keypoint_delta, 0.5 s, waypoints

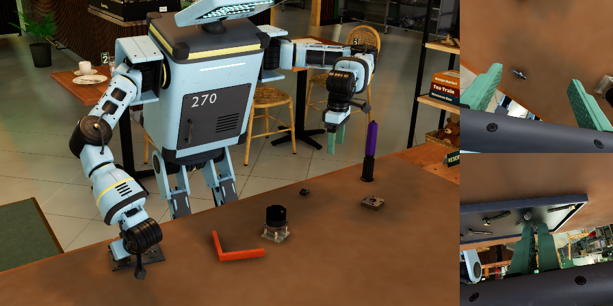R -312 851 1227, -44 67 60, -81 0 -59, 6. L 334 646 1522, 0 100 0, -48 0 -88, 80. Camera 870, 0 40 91, 100 1 0

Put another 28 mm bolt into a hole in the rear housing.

R531460510514510497524517501 L500500500
